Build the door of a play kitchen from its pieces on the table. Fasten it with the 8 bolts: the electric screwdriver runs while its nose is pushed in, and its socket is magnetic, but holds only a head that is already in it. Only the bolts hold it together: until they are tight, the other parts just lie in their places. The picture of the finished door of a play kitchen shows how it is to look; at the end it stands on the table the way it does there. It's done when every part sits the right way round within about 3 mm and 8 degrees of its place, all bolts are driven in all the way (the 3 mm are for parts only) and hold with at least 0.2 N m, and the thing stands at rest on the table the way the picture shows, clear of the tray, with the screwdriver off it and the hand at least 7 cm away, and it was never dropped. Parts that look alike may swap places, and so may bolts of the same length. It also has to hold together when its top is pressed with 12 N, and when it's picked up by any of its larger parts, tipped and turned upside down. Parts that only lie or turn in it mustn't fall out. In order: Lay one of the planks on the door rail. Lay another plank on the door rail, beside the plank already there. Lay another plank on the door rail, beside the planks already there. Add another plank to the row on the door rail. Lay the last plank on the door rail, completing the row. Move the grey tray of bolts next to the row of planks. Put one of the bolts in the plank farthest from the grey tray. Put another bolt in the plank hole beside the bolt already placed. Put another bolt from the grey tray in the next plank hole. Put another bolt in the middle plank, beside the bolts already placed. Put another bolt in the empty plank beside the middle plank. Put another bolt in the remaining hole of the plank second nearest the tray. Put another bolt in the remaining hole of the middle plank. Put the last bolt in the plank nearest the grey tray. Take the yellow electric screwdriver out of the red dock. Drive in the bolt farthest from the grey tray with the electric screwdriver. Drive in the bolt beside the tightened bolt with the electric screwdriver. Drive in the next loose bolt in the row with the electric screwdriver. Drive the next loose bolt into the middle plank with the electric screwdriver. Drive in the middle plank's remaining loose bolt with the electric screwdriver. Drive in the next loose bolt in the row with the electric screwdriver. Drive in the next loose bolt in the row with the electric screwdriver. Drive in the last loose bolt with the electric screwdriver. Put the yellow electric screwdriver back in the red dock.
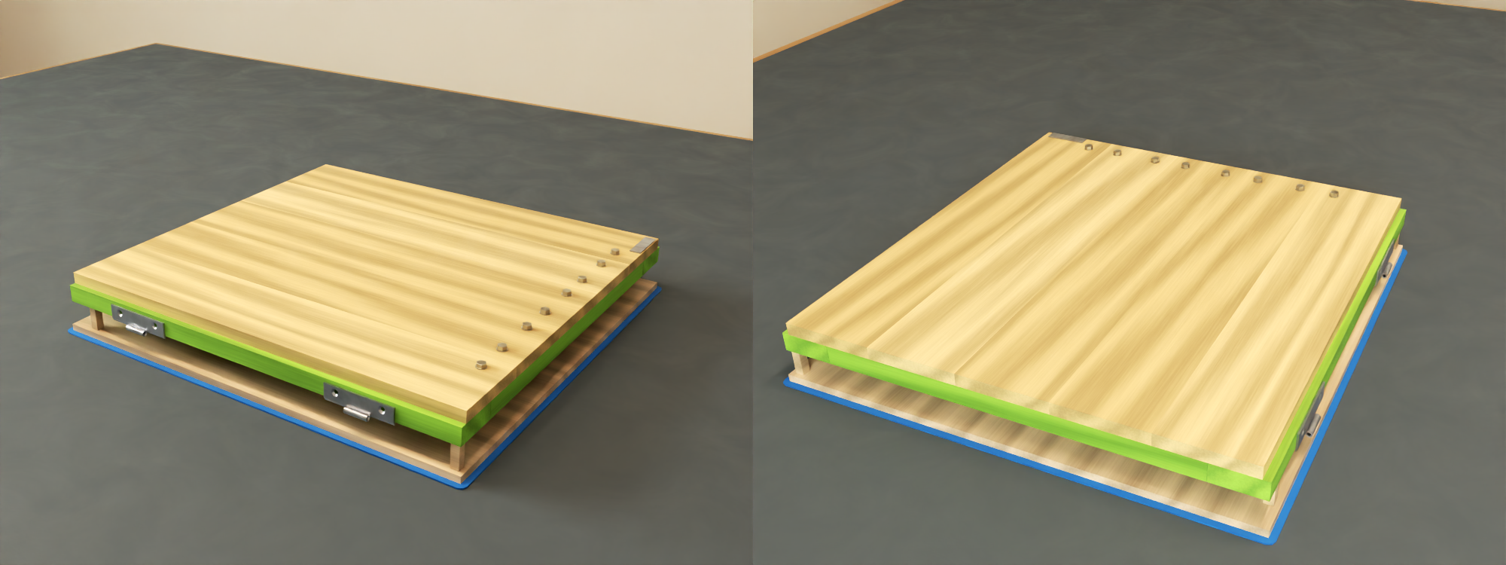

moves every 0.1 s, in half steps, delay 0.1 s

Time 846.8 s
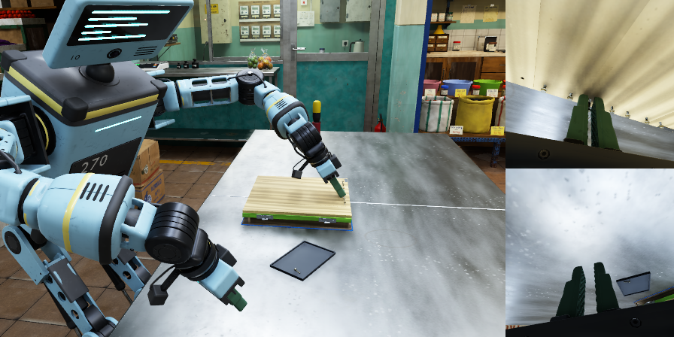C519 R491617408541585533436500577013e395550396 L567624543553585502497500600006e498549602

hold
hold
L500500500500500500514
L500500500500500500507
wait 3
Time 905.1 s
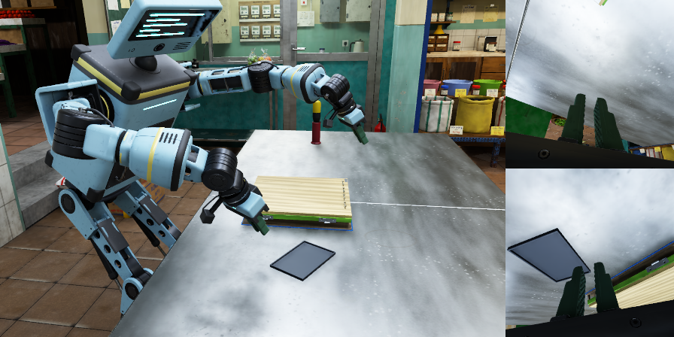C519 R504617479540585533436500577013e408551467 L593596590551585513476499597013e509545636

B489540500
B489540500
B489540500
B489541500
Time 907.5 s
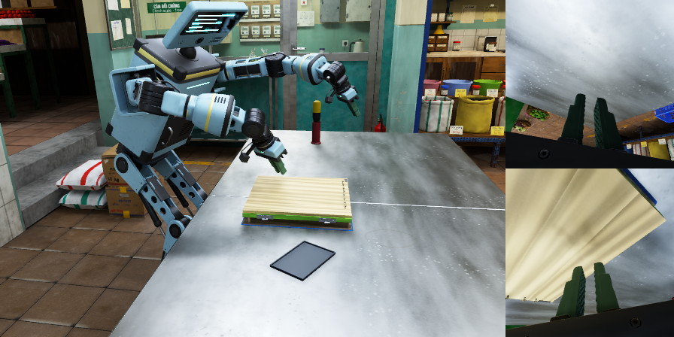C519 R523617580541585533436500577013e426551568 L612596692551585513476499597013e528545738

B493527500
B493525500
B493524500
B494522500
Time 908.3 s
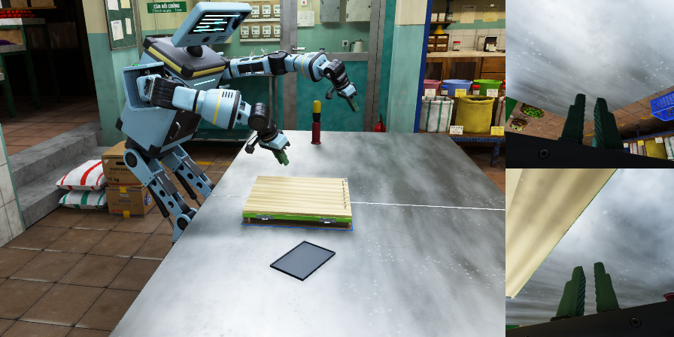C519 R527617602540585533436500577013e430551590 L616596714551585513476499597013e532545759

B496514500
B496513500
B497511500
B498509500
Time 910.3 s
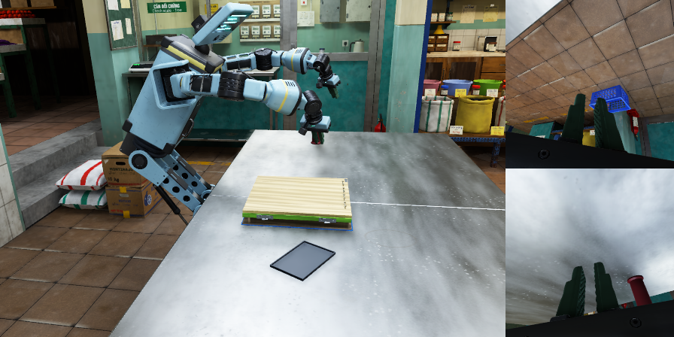C519 R569617668524585547411500546013e485551620 L608596806542585532440500580013e513545816

B500500538
B500500524
L499500498500500500500
hold
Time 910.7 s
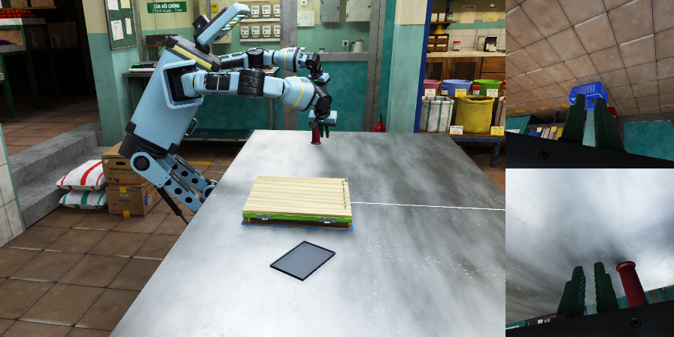C519 R577617688518585549406500535013e499551630 L599596830538585536431500572013e503545828

hold
hold
L501500502
hold
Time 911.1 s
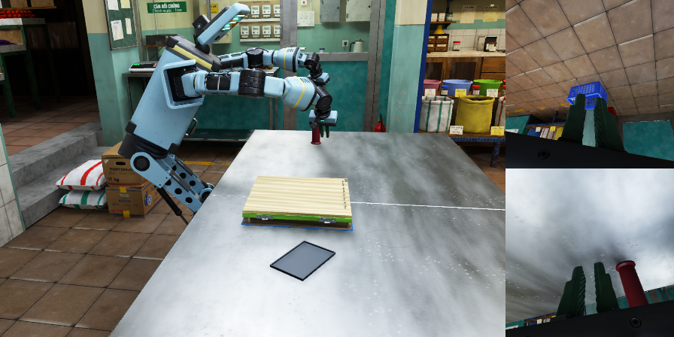C519 R577617688518585549406500535013e499551630 L598596830538585536431500572013e503545828

hold
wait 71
R500498500500500500508
R499490506497498500500
R498478511496498501516
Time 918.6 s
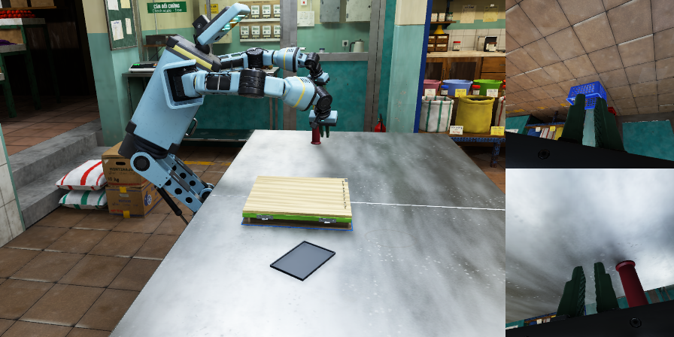C519 R577617688518585549406500534015e499551630 L598596830538585536431500572013e503545828

R499460518493496500500
R498444527490492500511
R497434535486490501500
R496428541483488500513
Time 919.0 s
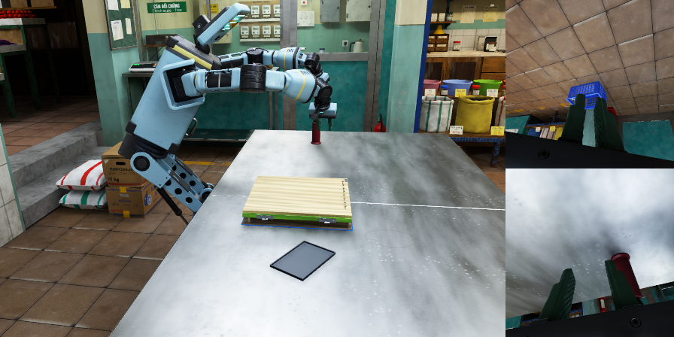C519 R577609692517588545405502531042e501545632 L598596830538585536431500572013e503545828

R497426545480488500500
R498428547478486501506
R497430552477484502500
R495434559478484504500
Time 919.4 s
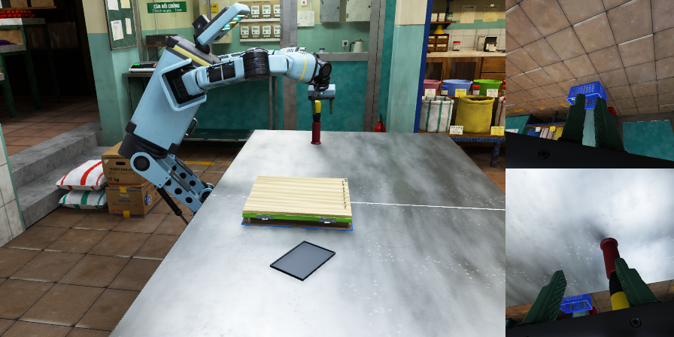C519 R576593702513593533402506521061e504535642 L598596830538585536431500572013e503545828

R494444565476482505500
R495454566474480505500
R495470566472478506500
R495486564475480506500
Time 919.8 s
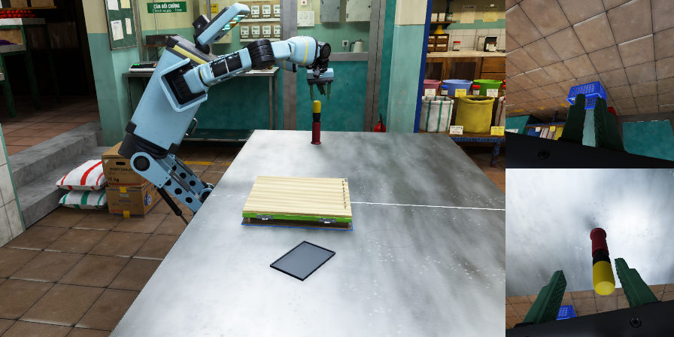C519 R575581715506598517400505507061e509527661 L598596830538585536431500572013e503545828

R497504552479484506500
R498514534485488504500
R499516518
R499514506497498500500
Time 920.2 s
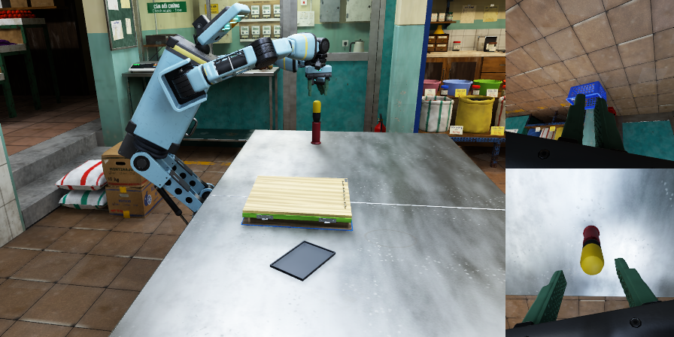C519 R574580727501600502400501493061e511528680 L598596830538585536431500572013e503545828

R500508500
hold
hold
hold
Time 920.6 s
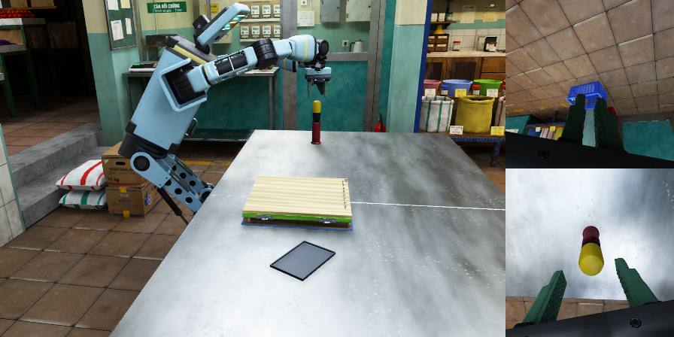C519 R574582728501600500400501492061e511528681 L598596830538585536431500572013e503545828

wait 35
R500500500500500500503
R500506500
R500512500500500500493
R500526500
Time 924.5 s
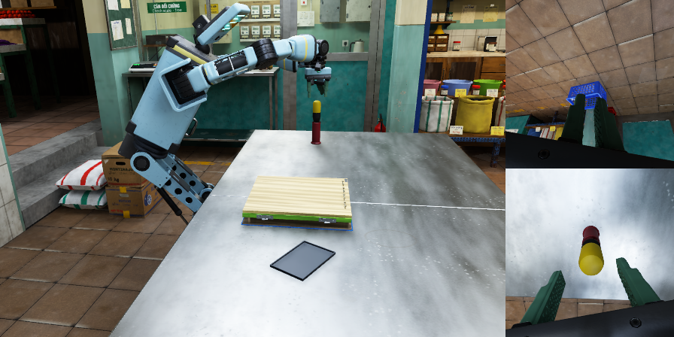C519 R574582728501600500400501492064e511528681 L598596830538585536431500572013e503545828

R498540501501500502493
R498552501
R500560503
R500560503e507520502
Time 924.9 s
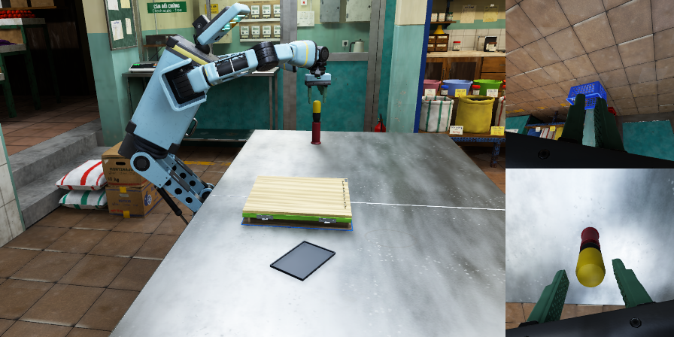C519 R573590728500600501400500492055e513532680 L598596830538585536431500572013e503545828

R498556501
R498544501
R500532500500500500503
R500522500
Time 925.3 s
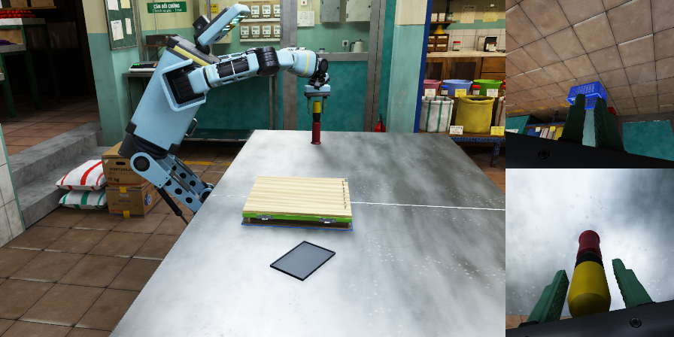C519 R573602728500600501400500492055e514536680 L598596830538585536431500572013e503545828

R500514500
R500506500500500500496
hold
hold
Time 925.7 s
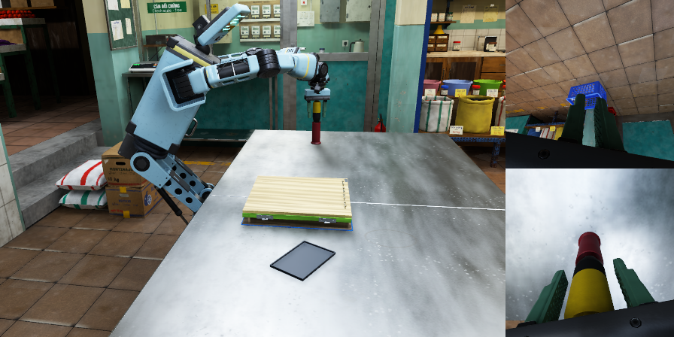C519 R573606728500600501400500492054e514538680 L598596830538585536431500572013e503545828

hold
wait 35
R500500500500500500460
R500500500500500500460
R500500500500500500460
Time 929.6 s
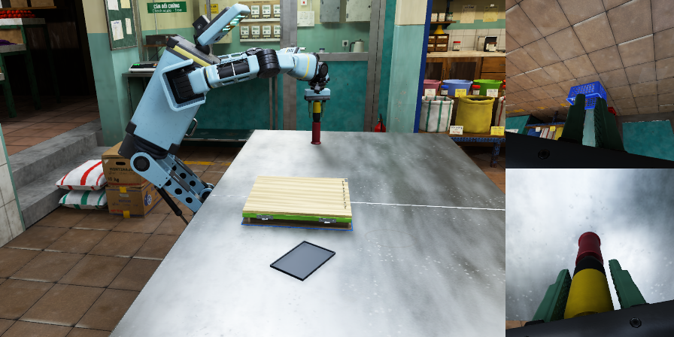C519 R573606728500600501400500492040e514538680 L598596830538585536431500572013e503545828

R500500500500500500463
hold
R500498500
R500494500
R500484500
R500472500
R497458500
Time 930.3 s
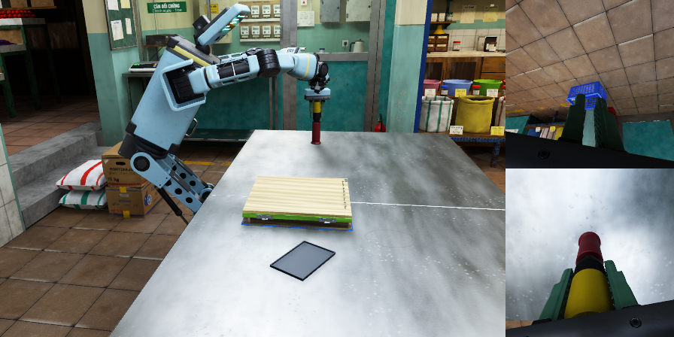C519 R573605728500600501400500492037e514538680 L599596830538585536431500572013e503545828

R497448500
R500438500
R500434500
R500434500
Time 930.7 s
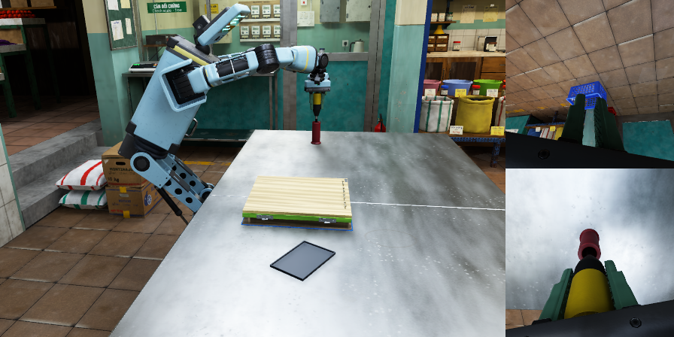C519 R573594728500600501400500492037e513533680 L599596830538585536431500572013e503545828

R500434500
R500442500
R500450500
R500464500
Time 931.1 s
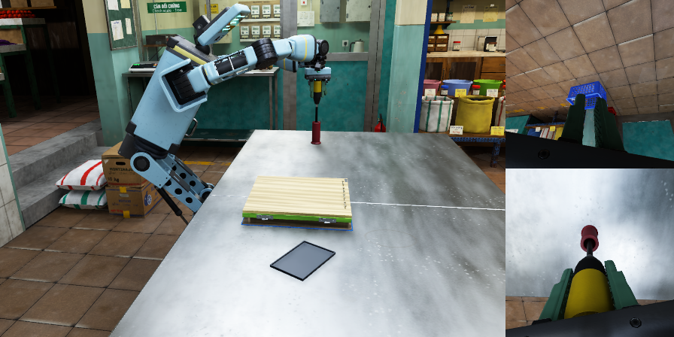C519 R573581728500600501400500492037e511528682 L599596830538585536431500572013e503545828

R500478500
R500490500
hold
hold
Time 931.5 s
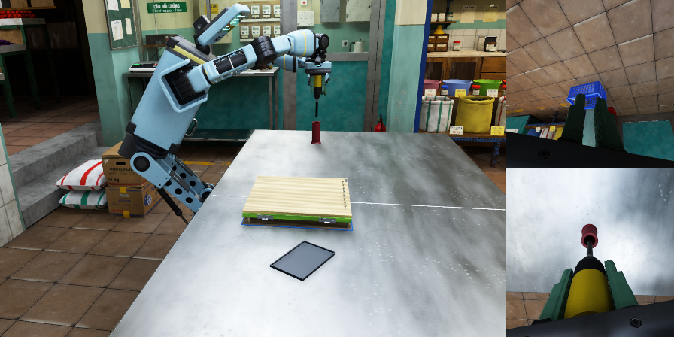C519 R573576728500600501400500492037e510526683 L599596830538585536431500572013e503545828

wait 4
B500498500
B500495500
B500491500
B500487500
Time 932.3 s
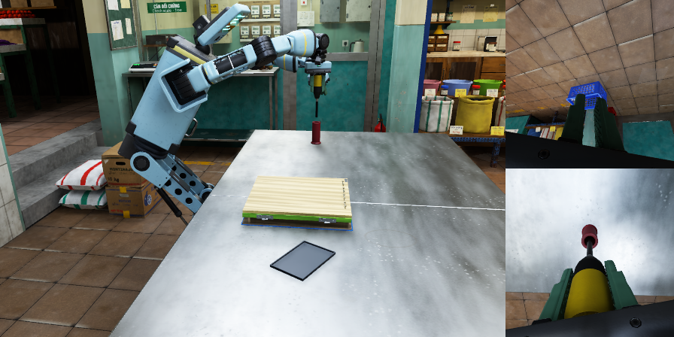C519 R573575727500600501400500492037e510526682 L599596829538585536431500572013e503545827

B500483500
B500479500
B499476500
B499474501
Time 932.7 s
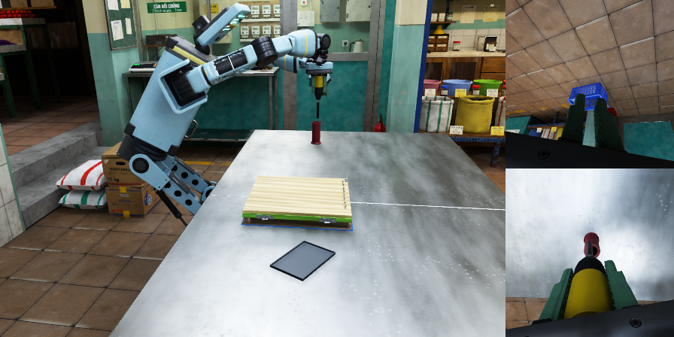C519 R574575720500600501400500492037e511526675 L599596822538585536431500572013e504545820

B500471501
B500469500
B500466500
B499464500
